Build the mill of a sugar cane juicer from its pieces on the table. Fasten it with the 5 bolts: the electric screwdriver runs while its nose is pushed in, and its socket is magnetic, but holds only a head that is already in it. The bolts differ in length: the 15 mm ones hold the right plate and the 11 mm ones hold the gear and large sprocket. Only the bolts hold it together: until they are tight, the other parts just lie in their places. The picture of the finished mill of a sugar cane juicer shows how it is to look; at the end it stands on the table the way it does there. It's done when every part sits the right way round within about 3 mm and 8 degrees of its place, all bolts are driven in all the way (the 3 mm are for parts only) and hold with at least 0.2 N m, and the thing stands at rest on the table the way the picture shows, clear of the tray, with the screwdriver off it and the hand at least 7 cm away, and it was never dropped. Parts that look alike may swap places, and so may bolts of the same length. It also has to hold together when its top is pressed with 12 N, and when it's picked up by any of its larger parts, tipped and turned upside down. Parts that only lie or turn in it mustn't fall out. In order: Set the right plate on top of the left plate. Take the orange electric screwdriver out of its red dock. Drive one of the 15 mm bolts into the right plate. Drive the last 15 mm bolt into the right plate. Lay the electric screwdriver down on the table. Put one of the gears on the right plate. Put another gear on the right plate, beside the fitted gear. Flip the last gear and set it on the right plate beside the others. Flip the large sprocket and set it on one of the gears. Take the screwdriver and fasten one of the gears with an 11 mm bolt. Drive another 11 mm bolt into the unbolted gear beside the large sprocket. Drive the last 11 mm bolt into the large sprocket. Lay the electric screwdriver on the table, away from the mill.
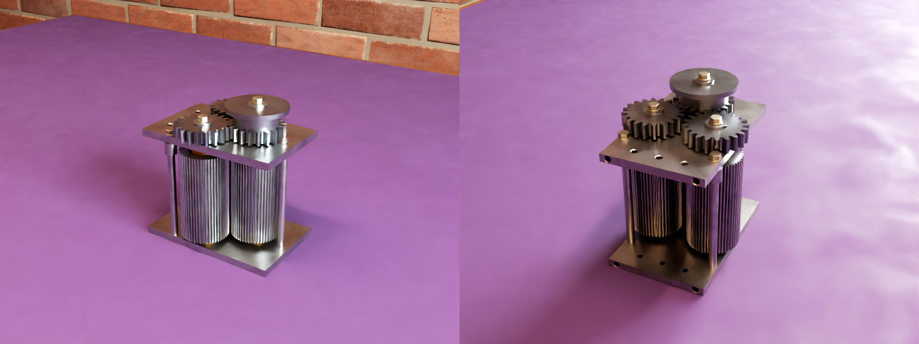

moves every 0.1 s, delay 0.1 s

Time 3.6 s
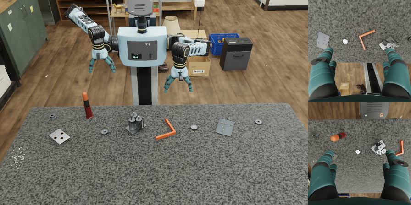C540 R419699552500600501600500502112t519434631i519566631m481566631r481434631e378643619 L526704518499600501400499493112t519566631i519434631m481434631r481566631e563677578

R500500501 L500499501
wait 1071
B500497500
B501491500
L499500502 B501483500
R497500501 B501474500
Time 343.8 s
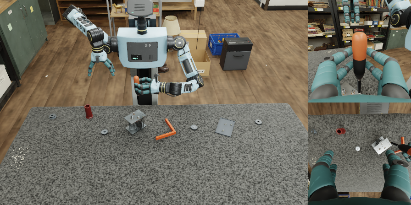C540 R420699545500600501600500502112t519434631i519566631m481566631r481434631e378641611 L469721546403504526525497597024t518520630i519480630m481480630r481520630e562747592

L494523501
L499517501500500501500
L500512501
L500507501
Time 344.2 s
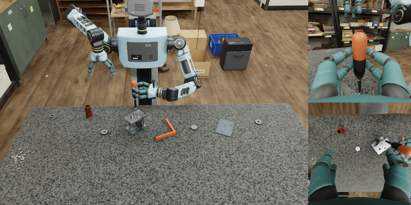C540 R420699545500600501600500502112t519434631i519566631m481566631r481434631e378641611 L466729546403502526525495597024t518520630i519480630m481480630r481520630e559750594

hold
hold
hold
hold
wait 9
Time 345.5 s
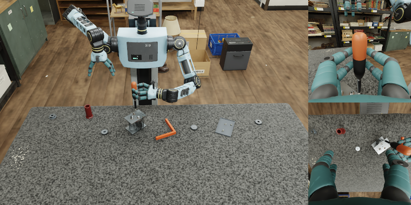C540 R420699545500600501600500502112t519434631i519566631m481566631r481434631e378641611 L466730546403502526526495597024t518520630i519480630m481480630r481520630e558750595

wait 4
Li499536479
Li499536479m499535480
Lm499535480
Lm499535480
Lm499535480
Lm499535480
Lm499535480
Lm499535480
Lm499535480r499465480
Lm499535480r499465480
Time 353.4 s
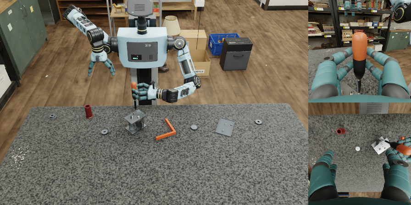C540 R420699545500600501600500502112t519434631i519566631m481566631r481434631e378641611 L466730546403502526526495597024t519520630i519480630m481480630r481520630e558751595

L501502499t500478491i499535480m499535481r499465480
L501502499i499535480m499535481r499465480
Li499535480m499535481r499465480
Li499535480m499535481r499465480
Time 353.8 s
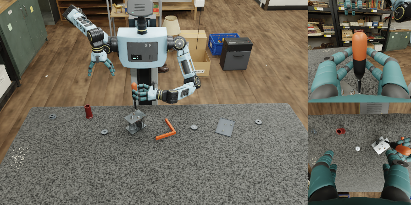C540 R420699545500600501600500502112t519434631i519566631m481566631r481434631e378641611 L466731545403502526526495597024t519520630i519480630m481480630r481520630e558751595

Li499535480m499535481r499465480
Li499535480m499535481r499465480
Li499535480m499535481r499465480
Li499535480m499535481r499465480
Li499535480m499535481r499465480
Li499535480m499535481r499465480
Li499535480m499535481r499465480
Li499535480m499535481r499465480
Li499535480m499535481r499465480
Li499535480m499535481r499465480
Li499535480m499535481r499465480
Li499535480m499535481r499465480
Li499535480m499535481r499465480
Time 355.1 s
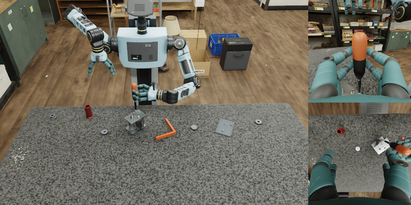C540 R420699545500600501600500502112t519434631i519566631m481566631r481434631e378641611 L466732545403502526526495597024t519520630i519480630m481480630r481520630e558751595

Li499535480m499535481r499465480
Li499535480m499535481r499465480
Li499535480m499535481r499465480
Li499535480m499535481r499465480
Li499535480m499535481r499465480
Li499535480m499535481r499465480
Li499535480m499535481r499465480
Li499535480m499535481r499465480
Li499535480m499535481r499465480
Li499535480m499535481r499465480
Li499535480m499535481r499465480
Li499535480m499535481r499465480
Li499535480m499535481r499465480
Li499535480m499535481r499465480
Li499535480m499535481r499465480
Li499535480m499535481r499465480
Li499535480m499535481r499465480
Li499535480m499535481r499465480
Li499535480m499535481r499465480
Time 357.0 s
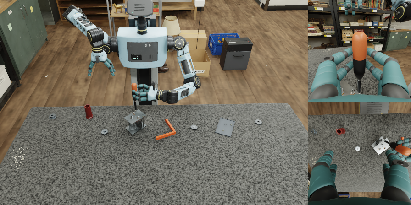C540 R420699545500600501600500502112t519434631i519566631m481566631r481434631e378641611 L466732545403502526526495597024t519520630i519480630m481480630r481520630e558751595

Li499535480m499535481r499465480
Li499535480m499535481r499465480
Li499535480m499535481
Li499535480m499535481
Li499535480m499535481
Li499535480m499535481
Li499535480m499535481
Li499535480m499535481
Lm499535481
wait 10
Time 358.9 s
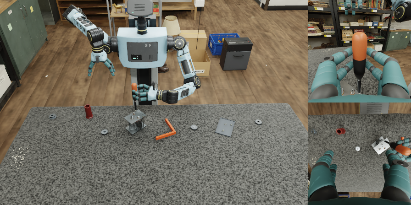C540 R420699545500600501600500502112t519434631i519566631m481566631r481434631e378641611 L466732545403502526526495597024t519520630i519480630m481480630r481520630e558751595

hold
hold
hold
hold
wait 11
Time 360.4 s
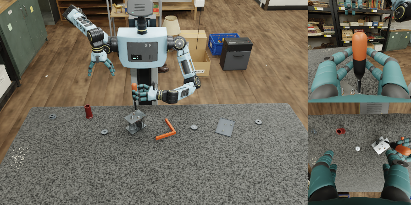C540 R420699545500600501600500502112t519434631i519566631m481566631r481434631e378641611 L466732545403502526526495597024t519520630i519480630m481480630r481520630e558751595

hold
L500500502
hold
L500501502
hold
L501501501
hold
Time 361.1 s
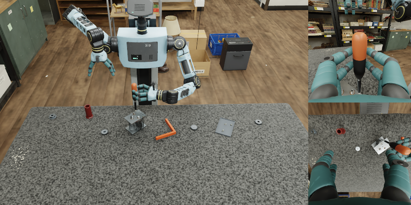C540 R420699545500600501600500502112t519434631i519566631m481566631r481434631e378641611 L466732545403502526526495597024t519520630i519480630m481480630r481520630e558751595

hold
hold
hold
hold
hold
hold
hold
hold
hold
hold
Lm500535482
hold
hold
hold
Li500535481
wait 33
L500500501
L500502501
L500503502
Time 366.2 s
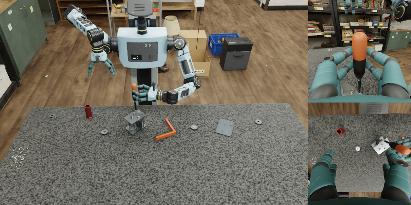C540 R420699545500600501600500502112t519434631i519566631m481566631r481434631e378641611 L466733545403502526526495597024t519520630i519480630m481480630r481520630e558751595

L501503502
L501502502
L501503501
L500503501
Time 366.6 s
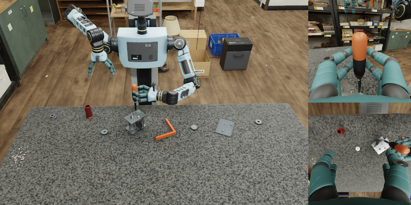C540 R420699545500600501600500502112t519434631i519566631m481566631r481434631e378641611 L466734545403502526526495597024t519520630i519480630m481480630r481520630e558751596

L500503501
L500503501
hold
L501503500t499478491
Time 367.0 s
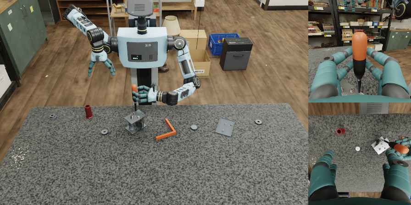C540 R420699545500600501600500502112t519434631i519566631m481566631r481434631e378641611 L466735545403502526526495597024t519520630i519480630m481480630r481520630e558751596

L501503500
L501504500
Lr501464479
L500504501
